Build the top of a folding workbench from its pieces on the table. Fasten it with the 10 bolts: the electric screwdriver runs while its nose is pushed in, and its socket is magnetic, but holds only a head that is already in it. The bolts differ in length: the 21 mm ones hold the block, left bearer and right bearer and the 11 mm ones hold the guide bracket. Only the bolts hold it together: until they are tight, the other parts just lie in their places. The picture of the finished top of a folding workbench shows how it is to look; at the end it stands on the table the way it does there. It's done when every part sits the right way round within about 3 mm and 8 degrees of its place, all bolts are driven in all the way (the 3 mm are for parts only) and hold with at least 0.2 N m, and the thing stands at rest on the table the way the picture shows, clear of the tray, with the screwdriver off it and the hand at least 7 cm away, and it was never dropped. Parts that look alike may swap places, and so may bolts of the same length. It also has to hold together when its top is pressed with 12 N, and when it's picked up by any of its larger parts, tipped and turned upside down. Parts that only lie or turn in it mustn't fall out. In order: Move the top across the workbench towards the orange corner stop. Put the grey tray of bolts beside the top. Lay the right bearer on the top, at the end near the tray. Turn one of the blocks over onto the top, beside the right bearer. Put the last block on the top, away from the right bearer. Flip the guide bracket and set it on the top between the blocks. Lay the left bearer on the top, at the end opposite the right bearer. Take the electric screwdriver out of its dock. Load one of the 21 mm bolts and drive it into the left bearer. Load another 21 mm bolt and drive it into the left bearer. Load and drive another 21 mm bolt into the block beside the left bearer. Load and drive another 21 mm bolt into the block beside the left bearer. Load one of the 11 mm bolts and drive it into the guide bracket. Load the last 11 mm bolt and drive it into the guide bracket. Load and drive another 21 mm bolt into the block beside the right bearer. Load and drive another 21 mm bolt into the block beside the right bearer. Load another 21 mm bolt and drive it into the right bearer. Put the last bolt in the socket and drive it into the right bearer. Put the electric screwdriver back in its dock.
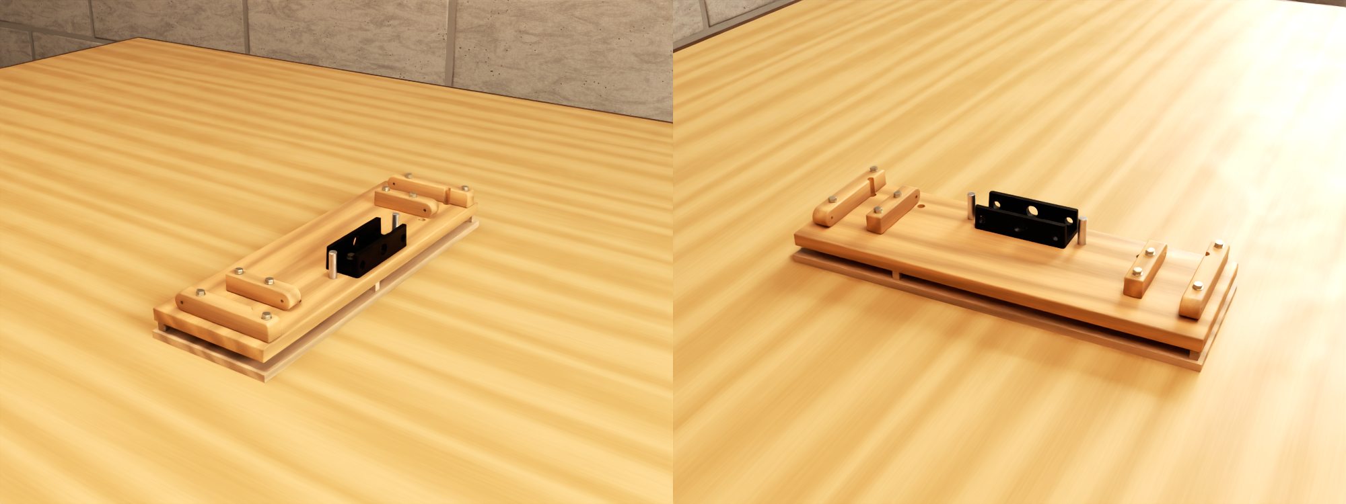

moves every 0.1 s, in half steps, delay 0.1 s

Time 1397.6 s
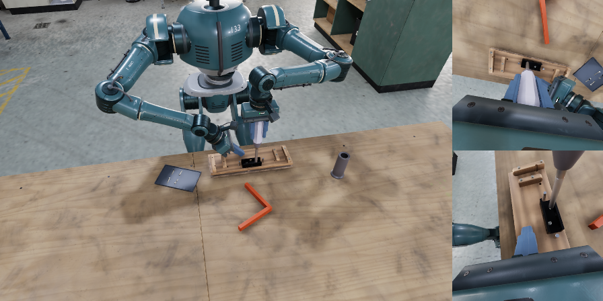C545 R516694442566574510517499401000e409626439 L527661429500600500401500483029e591617467

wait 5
L500500500
L500504500
L500506500
L500506500
L500506500
L500508500
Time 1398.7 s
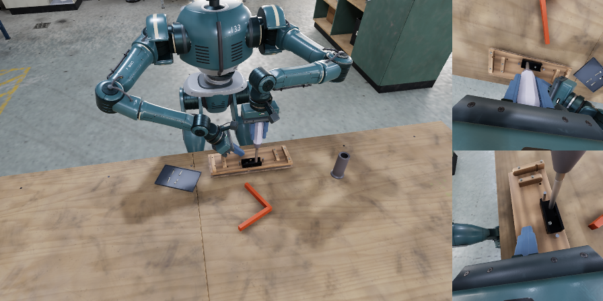C545 R516694442566574510517499401000e409626439 L527662429500600500401500483029e591618467

L500510500
hold
hold
L500508500
hold
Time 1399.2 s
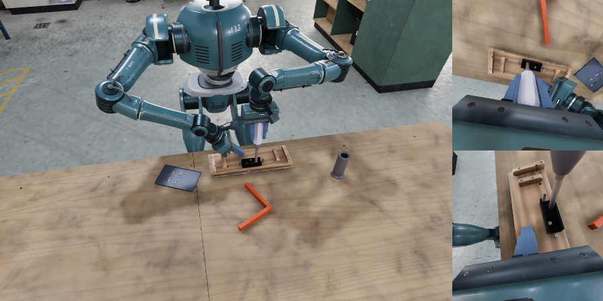C545 R516694442566574510517499401000e409626439 L527663429500600500401500483029e591618467

hold
L500508500
L500510500
hold
hold
